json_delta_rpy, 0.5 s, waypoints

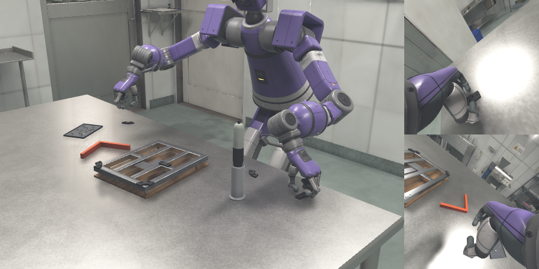R 523 -298 112, 0 1 -100, 100 0 0, 16, tips 17 25 107, 17 69 108, 6 43 74, -10 40 66. L 491 498 4, -1 0 -100, -13 -99 0, 16, tips 17 -25 106, 17 -69 107, 7 -43 74, -10 -40 66. Base. Camera 1525 1085 636, -67 -65 -35, -69 72 -1

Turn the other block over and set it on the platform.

{"right": {"position": {"x": 0.1, "y": -0.3, "z": -0.2}, "middle": {"middle_x": 0.0, "middle_y": 0.0, "middle_z": 0.1}, "ring": {"ring_x": 0.0, "ring_y": 0.5, "ring_z": -0.8}}, "left": {"position": {"x": 0.6, "y": 0.2, "z": -12.5}, "rotation": {"roll": 0.3, "pitch": 0.3, "yaw": 0.5}, "thumb": {"thumb_x": 0.0, "thumb_y": 0.7, "thumb_z": 0.8}, "index": {"index_x": -0.1, "index_y": 0.0, "index_z": 0.0}, "middle": {"middle_x": 0.0, "middle_y": 0.0, "middle_z": 0.1}, "ring": {"ring_x": 0.0, "ring_y": -0.3, "ring_z": -0.2}}}
